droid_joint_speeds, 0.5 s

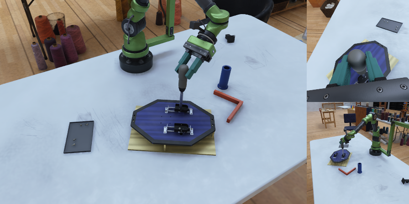R joints -32 21 -14 100 -78 85 -90, 438 -28 237, 23 -78 -58, -96 -28 0, 34. Camera 1015 -469 768, -64 36 -68, 49 87 -1

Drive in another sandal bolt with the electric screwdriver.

[0.00, 0.00, 0.00, -0.01, 0.00, 0.01, -0.02, 0.74]
